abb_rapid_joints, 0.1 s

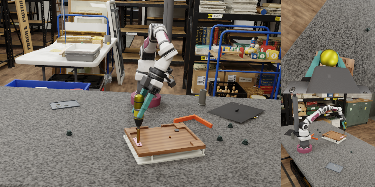R joints -9 55 49 -51 82 56, 587 -17 183, 22 -41 -89, -89 -46 -1, 36. Camera 1596 27 608, -94 -3 -33, -5 100 4
MoveAbsJ [-8.5,55.2,48.6,-50.8,82.1,56.4], vmax, fine, tool0;
g_MoveTo 36.4;

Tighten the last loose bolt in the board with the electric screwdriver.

MoveAbsJ [-8.7,55.0,48.9,-50.9,82.2,56.5], vmax, fine, tool0;
g_MoveTo 0.5;
